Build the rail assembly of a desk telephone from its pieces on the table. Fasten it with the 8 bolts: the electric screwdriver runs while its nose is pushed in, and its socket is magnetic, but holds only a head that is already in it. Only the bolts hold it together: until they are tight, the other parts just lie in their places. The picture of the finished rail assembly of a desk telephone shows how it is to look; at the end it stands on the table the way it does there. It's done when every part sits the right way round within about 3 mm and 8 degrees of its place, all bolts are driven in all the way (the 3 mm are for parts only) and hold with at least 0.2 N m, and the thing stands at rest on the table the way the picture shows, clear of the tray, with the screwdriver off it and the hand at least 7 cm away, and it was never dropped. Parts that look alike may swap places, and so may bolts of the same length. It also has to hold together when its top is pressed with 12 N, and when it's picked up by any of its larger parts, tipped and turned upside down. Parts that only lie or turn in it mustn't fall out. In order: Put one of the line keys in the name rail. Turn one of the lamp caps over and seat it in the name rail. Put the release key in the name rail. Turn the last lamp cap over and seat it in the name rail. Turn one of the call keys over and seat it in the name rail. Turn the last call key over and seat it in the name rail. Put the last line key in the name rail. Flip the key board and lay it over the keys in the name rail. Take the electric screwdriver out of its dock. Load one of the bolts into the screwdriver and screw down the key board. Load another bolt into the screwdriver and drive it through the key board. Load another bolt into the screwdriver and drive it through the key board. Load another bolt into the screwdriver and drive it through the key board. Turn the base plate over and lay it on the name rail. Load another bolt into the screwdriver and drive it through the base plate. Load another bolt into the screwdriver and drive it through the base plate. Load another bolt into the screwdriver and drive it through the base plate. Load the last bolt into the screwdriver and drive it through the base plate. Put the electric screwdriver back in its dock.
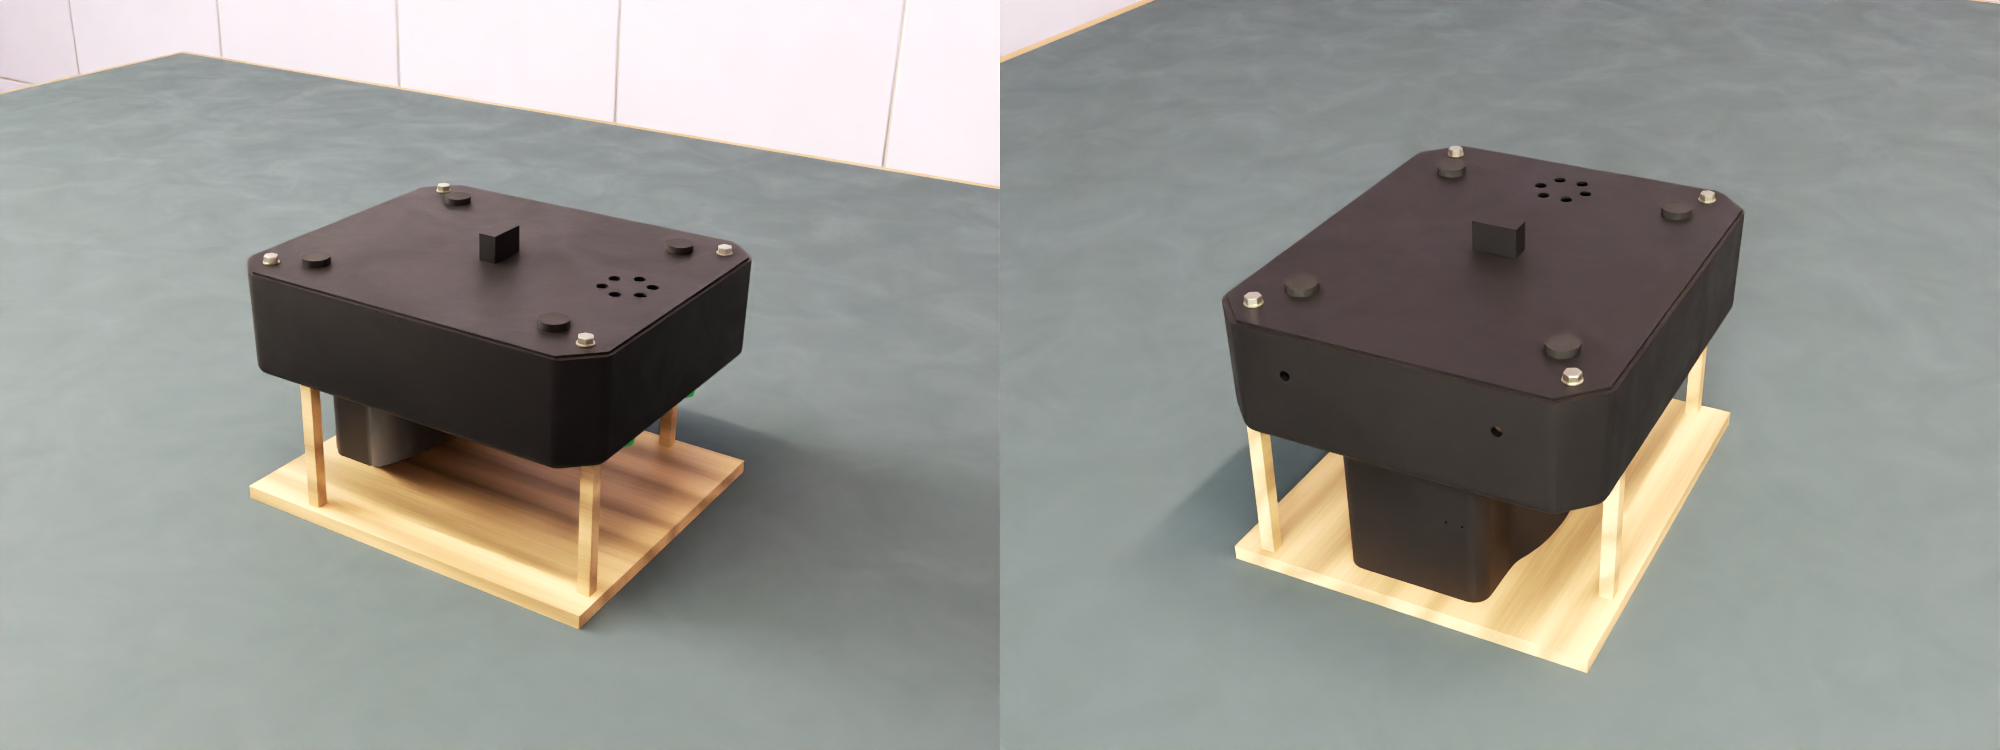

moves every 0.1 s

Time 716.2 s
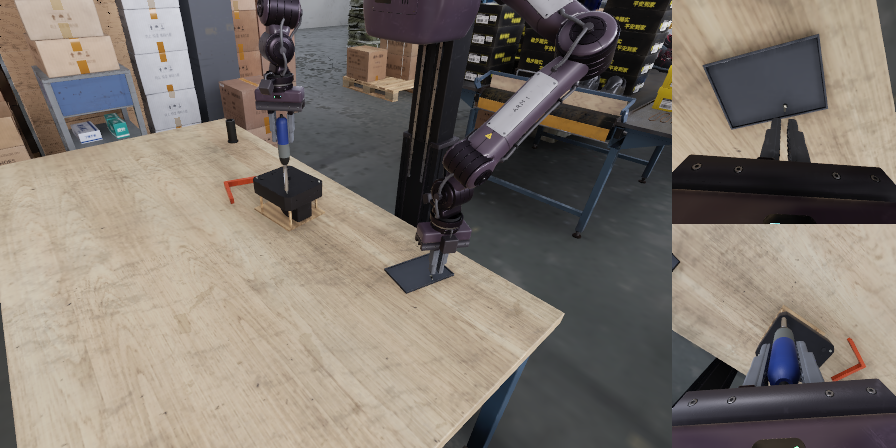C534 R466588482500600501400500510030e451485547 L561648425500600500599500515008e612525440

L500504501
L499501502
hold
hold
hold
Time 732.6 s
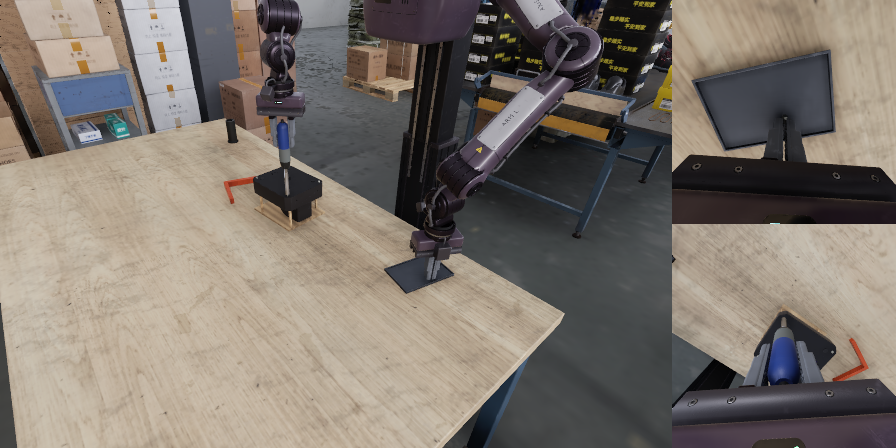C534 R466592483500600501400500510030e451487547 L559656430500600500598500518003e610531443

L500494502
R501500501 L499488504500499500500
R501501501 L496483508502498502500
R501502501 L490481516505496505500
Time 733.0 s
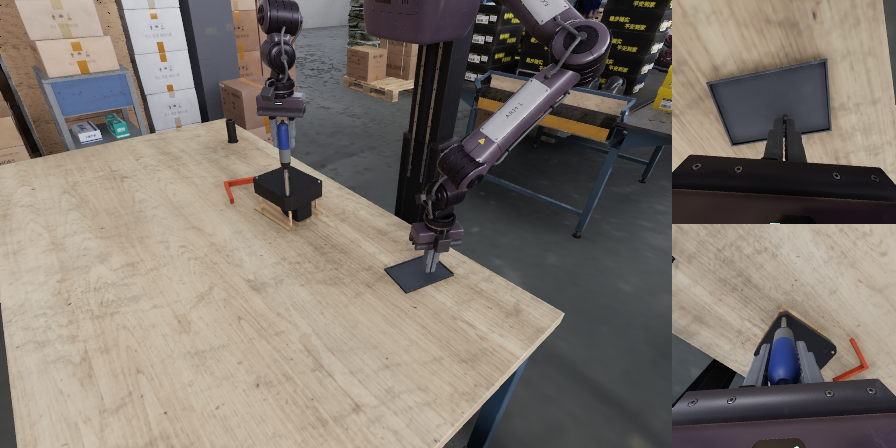C534 R467592483500600501400499510030e451487546 L558650432497600502598502520003e612528442

R500503502 L484482523507494507500
R500504502 L478484533511491510500e506494499
R500505502 L471485541515488514500
R500505502 L466486545517487515500
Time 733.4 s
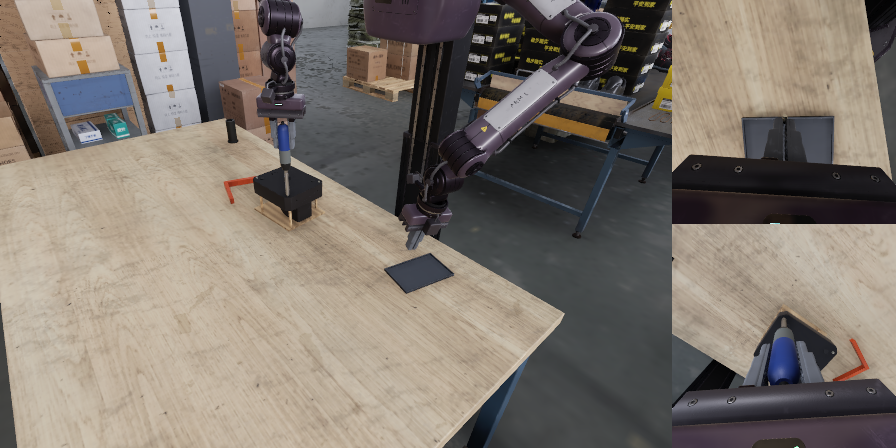C534 R467593483500600501400499510030e451488546 L547643447479596519592513537003e616525442

R500505502 L464486548519488514500e507513512
R500505502 L463486547520488514500e510525523
R501505502 L464486546520488513500e510532531
R501506502 L467485545521489512500e507534535
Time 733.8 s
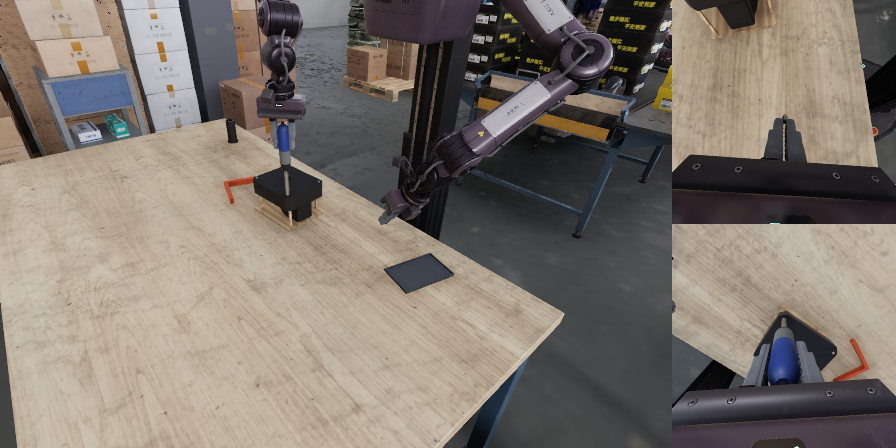C534 R467593483499600501400499510030e451488546 L530637468455580540580517558003e620535451

L468483546522490512500e504534538
R500506502 L468483545521491511500e499532537
L468484542520492510500e492529534
L472487537519493508500
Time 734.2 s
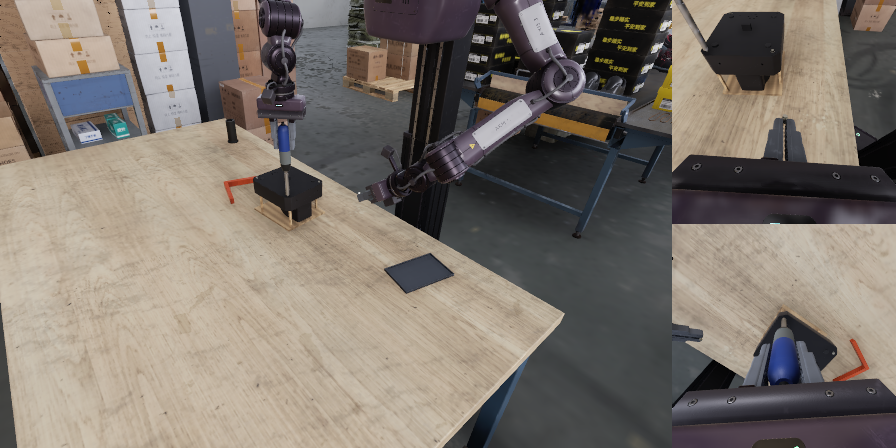C534 R467594483499600501400499510030e451488546 L516630487437555554569508572003e619549467

L476489532517494507500e488520525
L483491524512496506500
L491494515507498503500
L496497507503499501500
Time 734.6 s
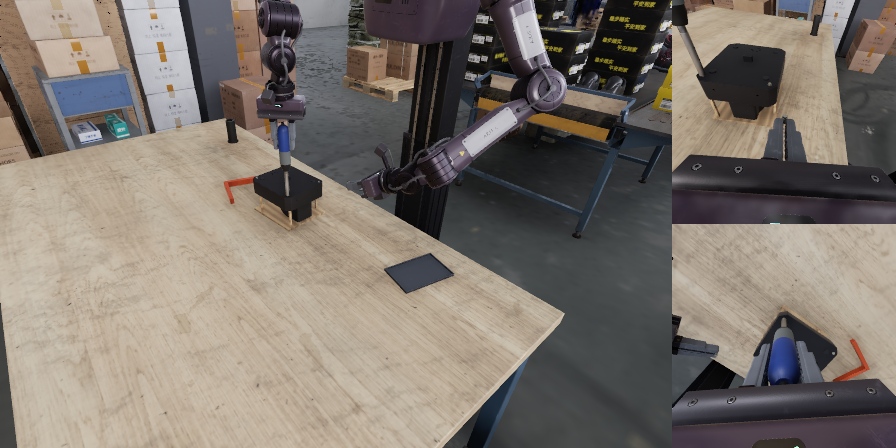C534 R467594483500600501400499510030e451489546 L510627495431542559565500576003e616555475

L499499502501500501500
hold
hold
hold
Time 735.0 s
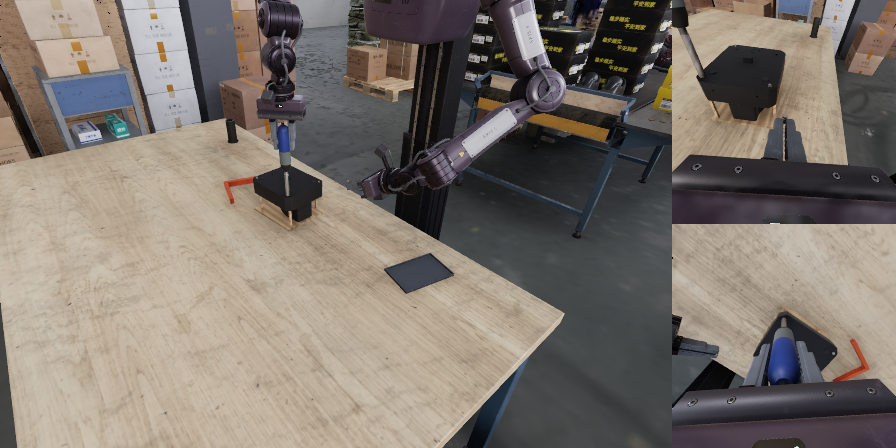C534 R467594483500600501400499510030e451489546 L510627495430541559565500576003e615555475

hold
hold
hold
hold
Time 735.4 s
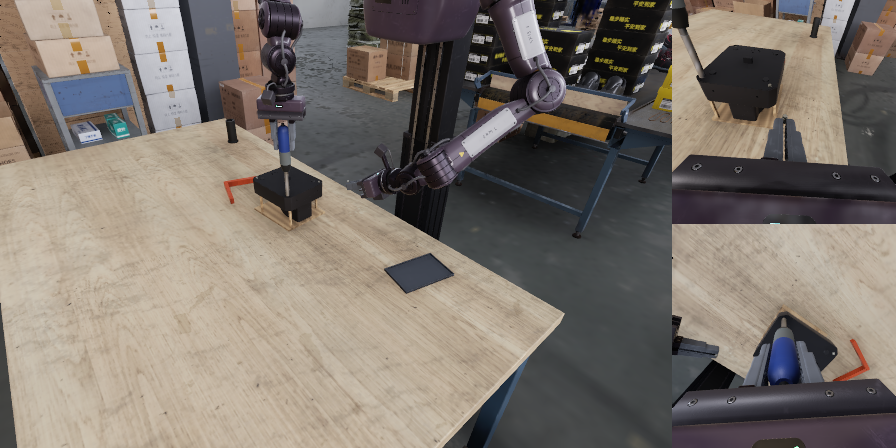C534 R467594483500600501400499510030e451489546 L510627495430541559565500576003e616555475

hold
hold
hold
hold
